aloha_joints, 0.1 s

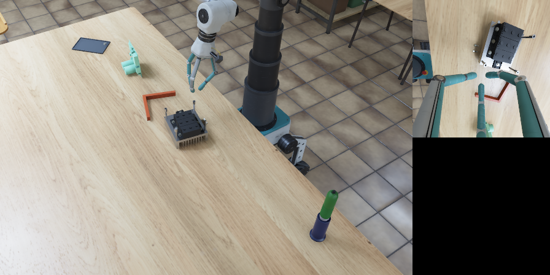R joints 59 6 -94 104 48 -95 122, 453 139 132, 19 -4 -98, 89 -41 19, 23, tips 0 -18 200, 16 9 200, -15 9 199. Torso joints 488. Base. Camera 1095 1188 1141, -38 -58 -72, -84 54 1
[1.034, 0.112, -1.632, 1.807, 0.832, -1.651, 2.132, 0.13, 0.000, -0.018, 0.200, 0.016, 0.009, 0.200, -0.015, 0.009, 0.199, 0.488, 0.000, 0.000, 0.000]

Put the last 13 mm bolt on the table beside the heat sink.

[0.997, 0.268, -1.558, 1.921, 0.830, -1.674, 2.265, 0.13, 0.000, -0.018, 0.200, 0.016, 0.009, 0.199, -0.015, 0.009, 0.199, 0.488, 0.000, 0.000, 0.000]
